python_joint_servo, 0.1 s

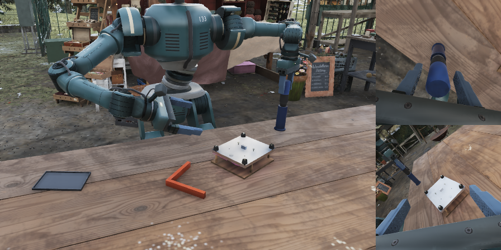R joints 59 50 -66 85 -39 60 -63, 503 -123 209, 0 95 -31, 94 -11 -32, 110. L joints 123 98 -123 136 -93 93 67, 280 365 181, 0 0 -100, 47 -88 0, 58. Torso joints 381. Base. Camera 1282 -423 557, -86 31 -41, 34 94 0
right.servo_j([1.023, 0.880, -1.144, 1.477, -0.675, 1.053, -1.093])
right.gripper.move(0.110)
left.servo_j([2.154, 1.704, -2.146, 2.368, -1.619, 1.629, 1.177])
left.gripper.move(0.058)
torso.move(0.381)
base.move(0.000, 0.000, 0.000)

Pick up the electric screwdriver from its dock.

left.servo_j([2.117, 1.698, -2.175, 2.366, -1.665, 1.579, 1.180])
